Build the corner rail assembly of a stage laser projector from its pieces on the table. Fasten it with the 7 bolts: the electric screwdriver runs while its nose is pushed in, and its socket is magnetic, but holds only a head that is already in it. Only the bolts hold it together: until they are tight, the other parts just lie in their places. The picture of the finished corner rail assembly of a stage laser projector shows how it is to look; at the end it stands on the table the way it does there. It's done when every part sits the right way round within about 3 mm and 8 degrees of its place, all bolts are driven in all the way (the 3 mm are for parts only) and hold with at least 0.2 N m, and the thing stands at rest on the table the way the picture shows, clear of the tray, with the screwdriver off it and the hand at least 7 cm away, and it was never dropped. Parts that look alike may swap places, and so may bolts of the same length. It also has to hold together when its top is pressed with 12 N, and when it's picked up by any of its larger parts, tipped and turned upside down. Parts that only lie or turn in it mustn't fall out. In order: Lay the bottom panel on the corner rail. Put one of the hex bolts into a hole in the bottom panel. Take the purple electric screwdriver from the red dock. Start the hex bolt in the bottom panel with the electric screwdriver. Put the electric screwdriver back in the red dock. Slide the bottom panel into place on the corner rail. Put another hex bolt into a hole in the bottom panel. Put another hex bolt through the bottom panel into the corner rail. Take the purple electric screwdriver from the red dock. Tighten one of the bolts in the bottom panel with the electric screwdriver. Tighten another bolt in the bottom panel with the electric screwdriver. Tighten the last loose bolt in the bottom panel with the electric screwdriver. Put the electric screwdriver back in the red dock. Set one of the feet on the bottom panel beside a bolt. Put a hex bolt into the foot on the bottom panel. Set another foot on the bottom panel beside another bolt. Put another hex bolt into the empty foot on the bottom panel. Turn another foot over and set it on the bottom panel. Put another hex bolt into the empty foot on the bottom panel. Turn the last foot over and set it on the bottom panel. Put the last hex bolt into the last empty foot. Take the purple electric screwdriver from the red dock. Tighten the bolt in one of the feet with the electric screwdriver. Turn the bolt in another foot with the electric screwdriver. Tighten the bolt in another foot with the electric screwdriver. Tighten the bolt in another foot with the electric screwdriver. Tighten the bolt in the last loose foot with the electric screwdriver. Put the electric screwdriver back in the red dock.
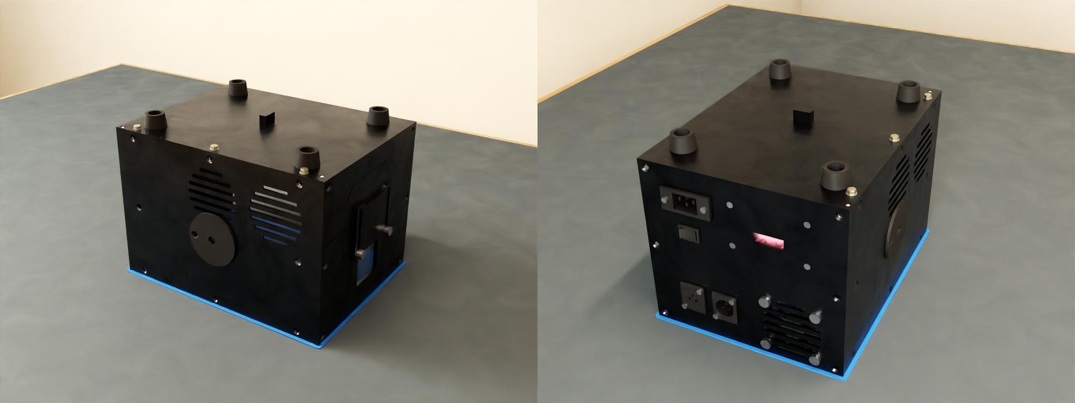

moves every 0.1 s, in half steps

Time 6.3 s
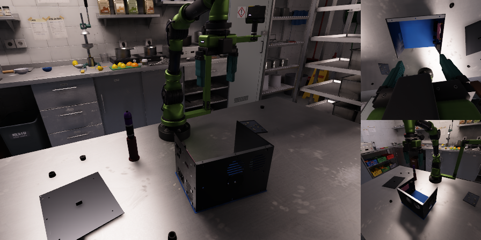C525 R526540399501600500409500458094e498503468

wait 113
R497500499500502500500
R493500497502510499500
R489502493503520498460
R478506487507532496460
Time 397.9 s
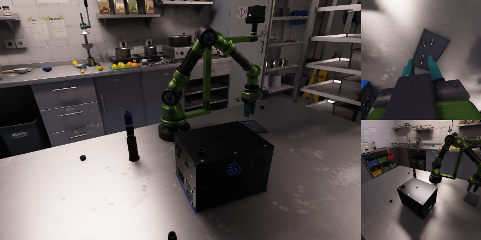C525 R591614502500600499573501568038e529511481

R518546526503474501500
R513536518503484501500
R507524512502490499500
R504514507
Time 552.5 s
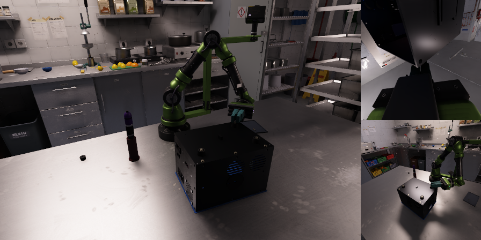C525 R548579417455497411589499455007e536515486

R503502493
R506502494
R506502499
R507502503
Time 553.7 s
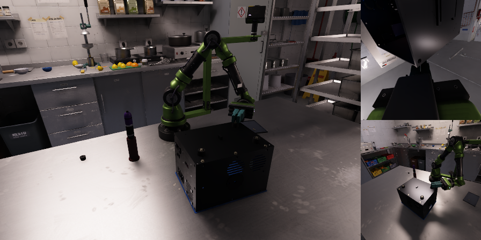C525 R548579418455497411589499455007e536516486

hold
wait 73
R500500500
R500498500
R500496500
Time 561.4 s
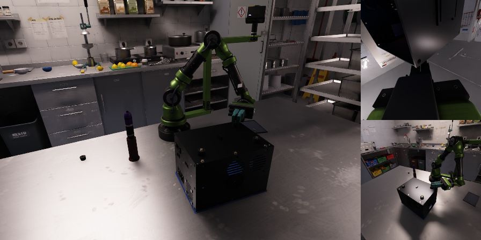C525 R548579417455497411589500455007e536516486

R500498500500500500521
hold
hold
hold
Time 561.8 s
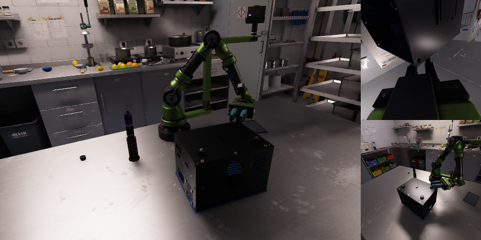C525 R548579417455497411589500455023e536515486

hold
R500498500
Re495496491
R497494499501502497500
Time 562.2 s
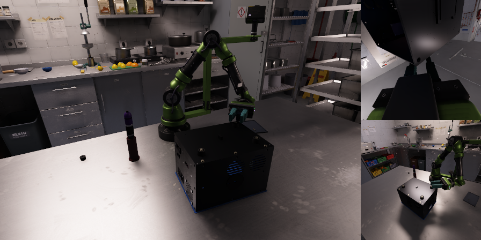C525 R548579417455497411589500455028e536515486

R495490499
R486480497500508493500e479486485
R471474492500514488516
R453470480499524482500e464480475
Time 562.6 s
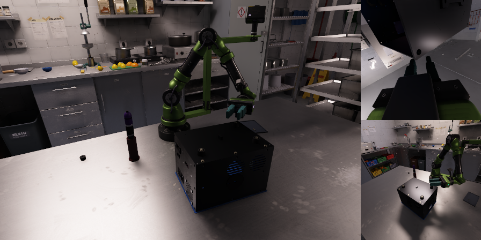C525 R544574416448501415585494448028e531512483

R435472474497532476500
R420476469496538470500
R413482469492542467500
R410490471488544465500
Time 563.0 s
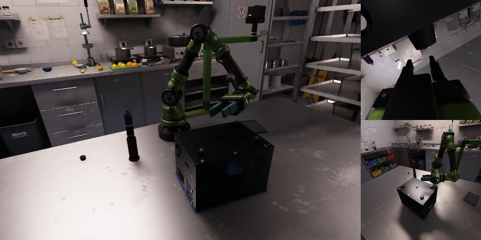C525 R527570409427512433563474427044e523508478

R410496475486544466500
R410498482485544467500
R412502486483546468500
R412504490481548469500
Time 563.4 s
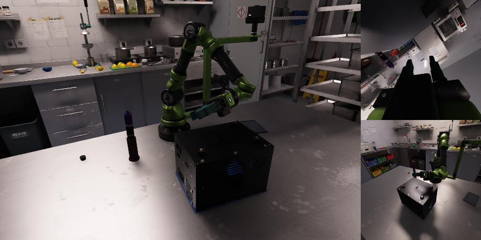C525 R508570405413526458527454416044e516507474

R414506494480546470500
R415508495476546472500
R416510497474548473500
R418512500474548476500
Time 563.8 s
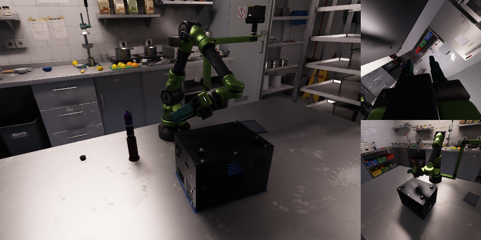C525 R489572404409539484487438423044e511506470

R420512504472548477500
R423514507471548480500
R422514510470548481500
R425516511471548483500
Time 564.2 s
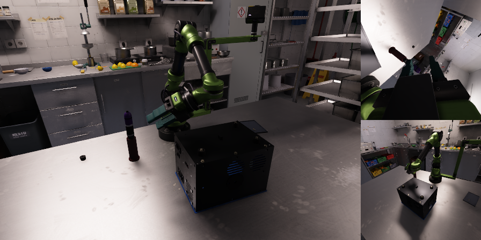C525 R473574405415552506453428448044e506505467

R427516511469548484500
R428516513468550486500
R430516516468550489500
R432518515469550491500
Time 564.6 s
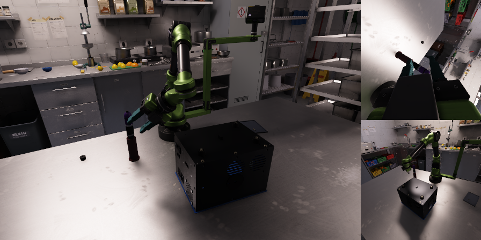C525 R457578408426563522433427487044e502505464

R434520514467550492500
R433520517466550495500
R433520520467550496500
R434522522467550496500
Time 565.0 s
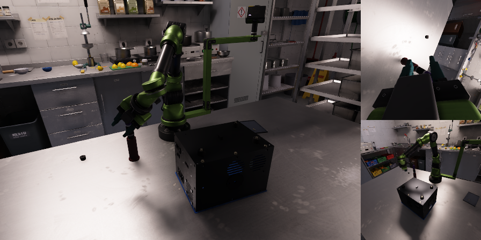C525 R443583411439573532433432530044e497506460

R434524522468550498500
R435524523468552501500
R436524522469552503500
R437526524469552503500
